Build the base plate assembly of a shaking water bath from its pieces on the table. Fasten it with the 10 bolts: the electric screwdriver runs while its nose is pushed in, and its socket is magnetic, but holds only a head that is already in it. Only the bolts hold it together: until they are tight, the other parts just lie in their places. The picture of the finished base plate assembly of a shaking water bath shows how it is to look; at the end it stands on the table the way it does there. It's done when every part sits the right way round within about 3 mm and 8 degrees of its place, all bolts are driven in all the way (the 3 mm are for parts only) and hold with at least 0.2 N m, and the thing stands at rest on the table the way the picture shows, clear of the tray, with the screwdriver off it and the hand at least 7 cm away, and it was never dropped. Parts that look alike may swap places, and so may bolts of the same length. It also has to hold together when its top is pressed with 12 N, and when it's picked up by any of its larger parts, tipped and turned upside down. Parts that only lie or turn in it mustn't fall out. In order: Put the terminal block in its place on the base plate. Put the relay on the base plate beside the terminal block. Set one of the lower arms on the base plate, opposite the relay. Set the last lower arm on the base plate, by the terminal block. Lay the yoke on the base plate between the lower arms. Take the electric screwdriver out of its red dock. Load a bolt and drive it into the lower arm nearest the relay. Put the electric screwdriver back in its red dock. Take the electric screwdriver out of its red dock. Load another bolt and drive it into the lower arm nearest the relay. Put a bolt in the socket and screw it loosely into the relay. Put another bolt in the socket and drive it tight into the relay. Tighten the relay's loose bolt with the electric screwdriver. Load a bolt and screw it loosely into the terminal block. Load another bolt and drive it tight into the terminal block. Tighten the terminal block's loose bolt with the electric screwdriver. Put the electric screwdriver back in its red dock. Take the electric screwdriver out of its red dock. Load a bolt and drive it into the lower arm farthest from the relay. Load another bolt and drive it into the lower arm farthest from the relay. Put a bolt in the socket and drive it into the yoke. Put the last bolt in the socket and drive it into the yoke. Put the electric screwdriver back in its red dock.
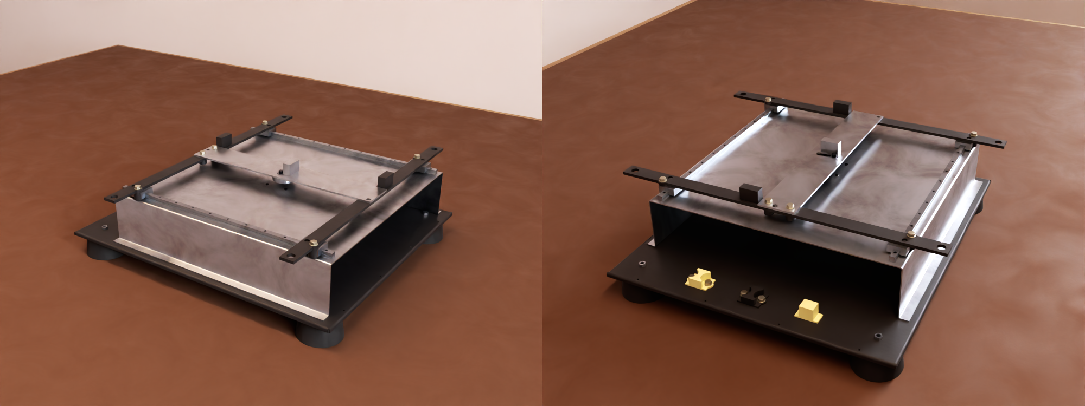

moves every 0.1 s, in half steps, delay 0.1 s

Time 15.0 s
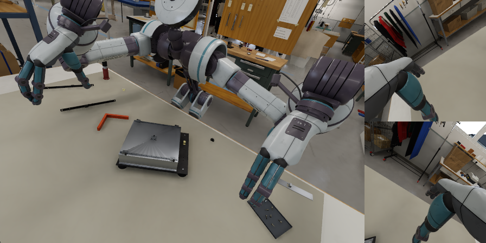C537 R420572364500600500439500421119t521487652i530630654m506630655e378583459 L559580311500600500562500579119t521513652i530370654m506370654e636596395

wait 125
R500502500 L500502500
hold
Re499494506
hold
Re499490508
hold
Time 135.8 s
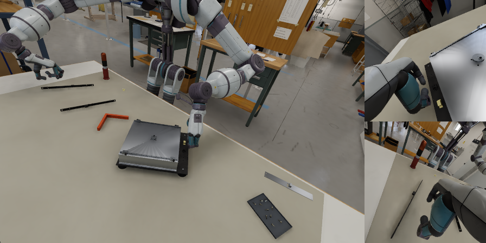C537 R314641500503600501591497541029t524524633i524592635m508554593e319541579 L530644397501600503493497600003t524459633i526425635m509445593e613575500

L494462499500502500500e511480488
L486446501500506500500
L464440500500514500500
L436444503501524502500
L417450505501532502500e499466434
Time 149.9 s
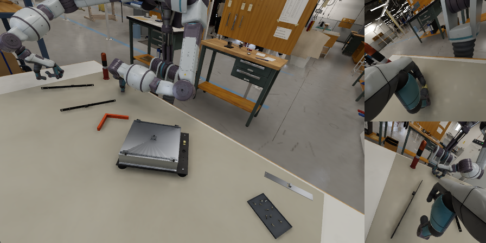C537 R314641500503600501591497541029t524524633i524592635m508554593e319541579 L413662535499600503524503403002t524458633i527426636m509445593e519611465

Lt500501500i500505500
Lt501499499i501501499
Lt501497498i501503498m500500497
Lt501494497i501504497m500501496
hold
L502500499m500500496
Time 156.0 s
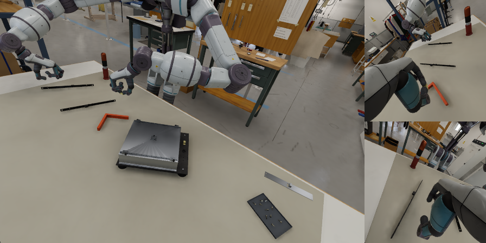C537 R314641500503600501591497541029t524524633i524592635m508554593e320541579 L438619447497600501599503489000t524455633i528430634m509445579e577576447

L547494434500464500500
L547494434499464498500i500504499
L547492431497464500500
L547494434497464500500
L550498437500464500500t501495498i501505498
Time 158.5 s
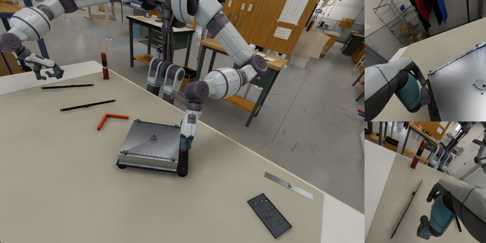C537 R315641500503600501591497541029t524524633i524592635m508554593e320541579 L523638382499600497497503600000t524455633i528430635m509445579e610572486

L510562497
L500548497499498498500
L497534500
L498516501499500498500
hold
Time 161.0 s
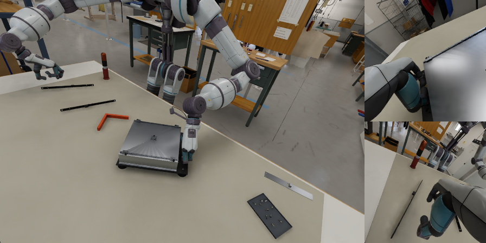C537 R314641500503600501591497541029t524524633i524592635m508554593e319541579 L525655382500600496493504600000t524455633i528430635m509445579e605581490

L500504500
hold
hold
Li501505497
hold
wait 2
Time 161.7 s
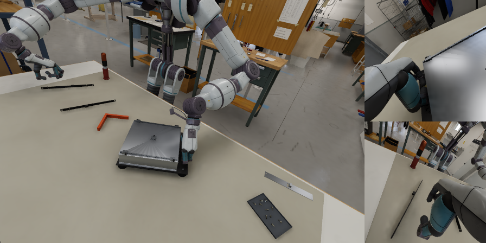C537 R314641500503600501591497541029t524524633i524592635m508554593e319541579 L525655382500600496493504600000t524455633i528430635m509445579e605582490

L498500501
hold
L498500501
hold
hold
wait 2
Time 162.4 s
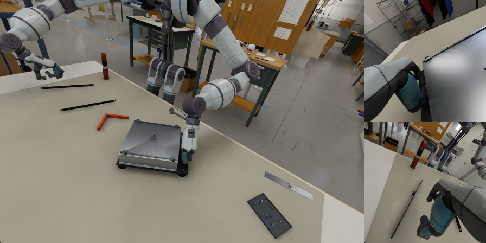C537 R314641500503600501591497541029t524524633i524592635m508554593e319541579 L525655382500600496493504600000t524455633i528430635m509445579e605582490

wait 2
Lt500496499
Lt500499499i500502499
Lt500501500i500499500
hold
Lt500501500i500498500
Lt500502500i500498500
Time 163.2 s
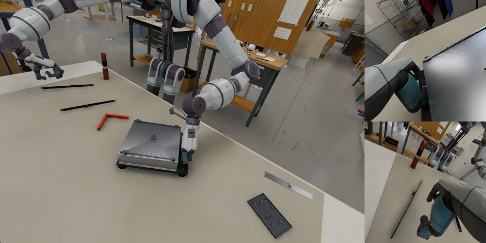C537 R314641500503600501591497541029t524524633i524592635m508554593e319541579 L525655382500600496493504600000t524455633i528430635m509445579e605582490

Lt500504500i499496500m500501505
Lt500503500m500502508
Li499497500m500501511
hold
Lm500499506
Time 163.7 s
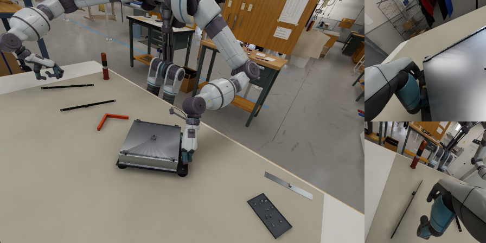C537 R314641500503600501591497541029t524524633i524592635m508554593e319541579 L525655382500600496493504600002t524459633i527425635m509446586e605582490

hold
hold
Lm500500501
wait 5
L500488503
L501474504e511482494
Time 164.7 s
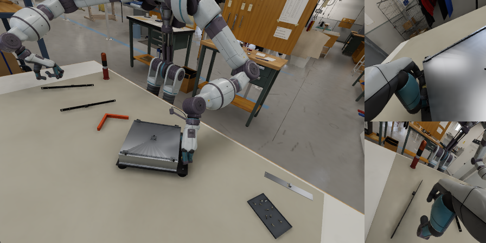C537 R314641500503600501591497541029t524524633i524592635m508554593e319541579 L525655382500600496493504600003t524459633i526424635m509446592e605582490

L511460507
L522454508
L523466512
L519476511
L509486505
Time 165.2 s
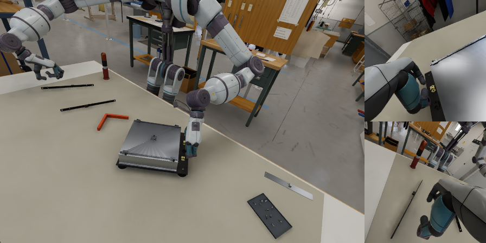C537 R315641500503600502591497541029t524524633i524592635m508554593e320541579 L528646384500600496493504600003t524459633i526424635m509446592e610575492

hold
hold
hold
hold
hold
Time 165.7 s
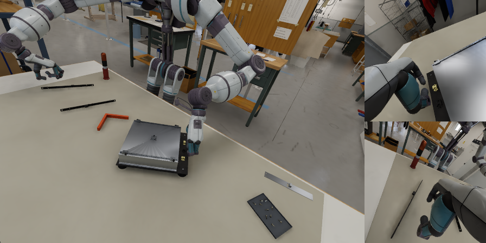C537 R314641500503600501591497541029t524524633i524592635m508554593e320541579 L529644385500600496493504600003t524459633i526424635m509446592e612574492

hold
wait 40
L499504498
L493510495
L485520491
L477532488
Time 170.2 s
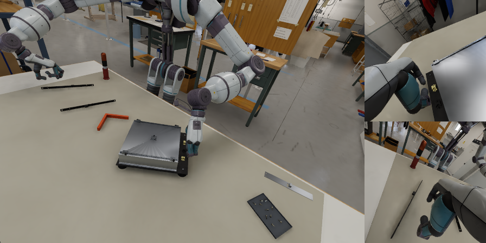C537 R314641500503600501591497541029t524524633i524592635m508554593e320541579 L528645384500600496493504600003t524459633i526424635m509446592e611575492

L476538489e476522483
L484534493
L495526497
L500518500500500500500
L501510502
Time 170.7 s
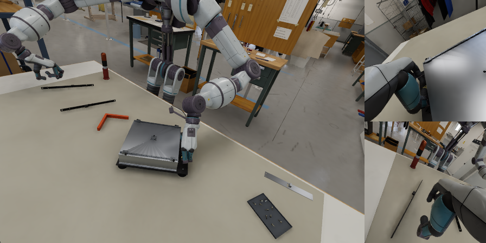C537 R314641500503600502591497541029t524524633i524592635m508554593e320541579 L524654382500600496493504600003t524459633i526424635m509446592e606580489

L500506500
L500506500
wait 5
L500502500
hold
L500504500t500499500
hold
hold
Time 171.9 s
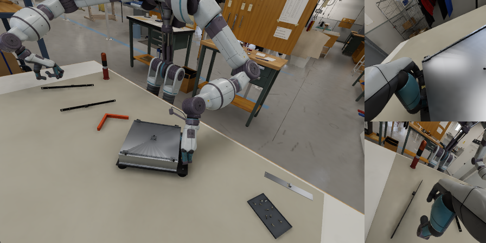C537 R314641500503600501591497541029t524524633i524592635m508554593e320541579 L524656382500600496493504600003t524459633i527425635m509446592e605581490

hold
hold
Lt500501500
hold
L500500500
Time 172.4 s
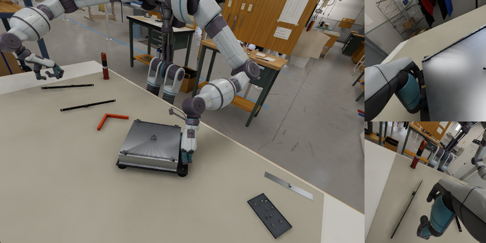C537 R314641500503600501591497541029t524524633i524592635m508554593e320541579 L524656382500600496493504600002t524458633i527425635m509446593e605581490

Lt500501501
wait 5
Lt500497500i500503500
Lt500495500i500505500
Lt500499500i500502500
Lt500499499i500501499
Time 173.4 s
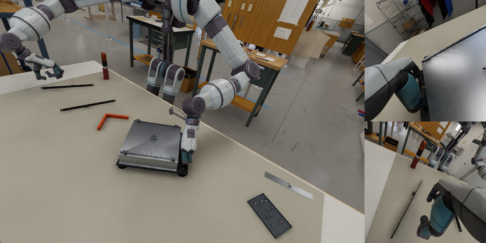C537 R314641500503600501591497541029t524524633i524592635m508554593e320541579 L524655382500600496493504600000t524456633i527427635m509446593e605581490

Lt501497498i501502498m500500497
Lt501494498i501505498m500501496
Lt501495498
Lm500500496
L502500499t500496499m500500496
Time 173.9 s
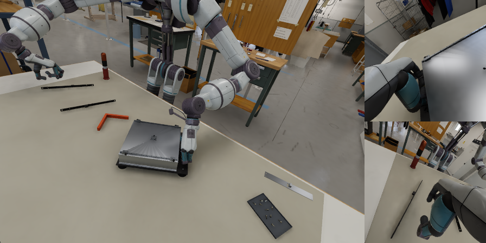C537 R314641500503600501591497541029t524524633i524592635m508554593e320541579 L524656382500600496493504600000t524454632i527429634m509447589e605581490

L503500497m500500496
L504500499i500504498m500500496
Lt501495498m500500496
Li501505498m500500496
Lm500499497
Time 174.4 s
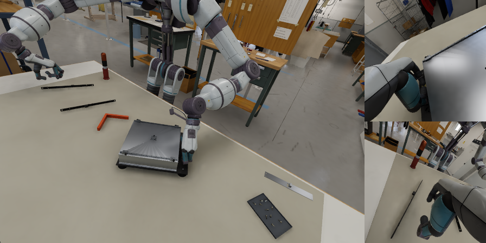C537 R314641500503600501591497541029t524524633i524592635m508554593e320541579 L525655382500600496493504600000t524454633i527429634m509446582e605581490

Lm500499498
Lt501496498i501504498
Lt500498499i500502499
Lt500501500i500499500m500501501
hold
hold
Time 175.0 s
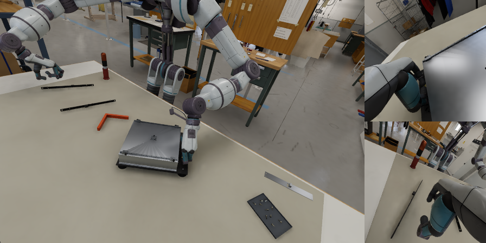C537 R314641500503600501591497541029t524524633i524592635m508554593e320541579 L525655382500600496493504600000t524454633i527429635m509446580e605581490

Lt500502500i500498500
Lt500503500i499497500
hold
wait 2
Lm500500503
hold
